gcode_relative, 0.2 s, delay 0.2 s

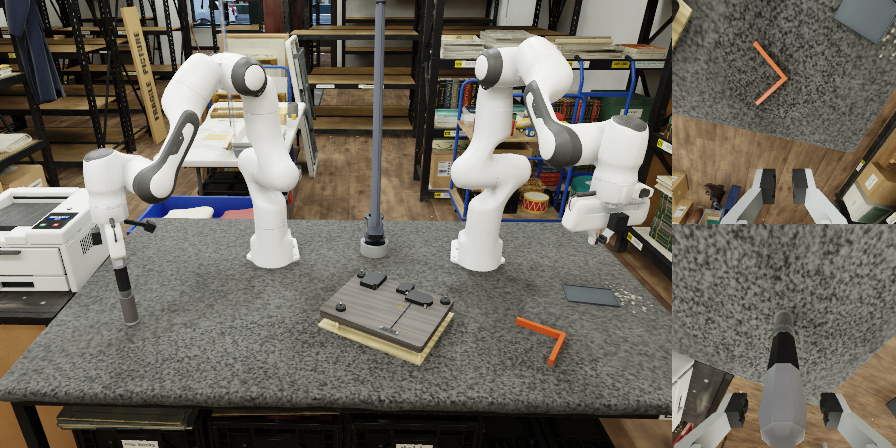R 435 -716 221, 2 -3 -100, 87 49 0, 60. L 517 503 331, 0 0 -100, -26 97 0, 13. Camera 1585 -92 879, -90 -3 -44, -3 100 0

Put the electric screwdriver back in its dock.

T1 G91 G1 X-0.1 Y1.0 Z23.4
